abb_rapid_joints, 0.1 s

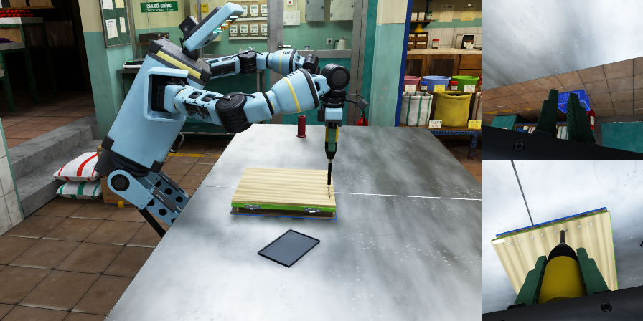R joints 114 56 -58 62 -107 111 17, 571 -536 192, 0 0 -100, -26 -97 0, 37. L joints 132 16 -110 42 -100 73 -112, 775 293 175, 40 34 -85, -64 77 0, 13. Torso joints 342. Base. Camera 215 -1663 563, 7 94 -34, 100 -8 -3
T_ROB_R: MoveAbsJ [113.6,56.4,-57.7,62.2,-106.7,110.6,16.6], vmax, fine, tool0;
T_ROB_R: g_MoveTo 37.1;
T_ROB_L: MoveAbsJ [132.0,16.4,-110.1,42.4,-99.9,72.6,-111.7], vmax, fine, tool0;
T_ROB_L: g_MoveTo 13.0;
Set_torso [342.4];
Set_base [0.0,0.0,0.0];

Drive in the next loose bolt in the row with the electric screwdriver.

T_ROB_R: MoveAbsJ [113.4,57.0,-57.7,61.9,-106.8,110.3,15.7], vmax, fine, tool0;
T_ROB_R: g_MoveTo 0.3;
T_ROB_L: MoveAbsJ [131.9,16.5,-110.2,42.5,-99.9,72.5,-111.7], vmax, fine, tool0;
Set_base [0.0,0.1,0.0];
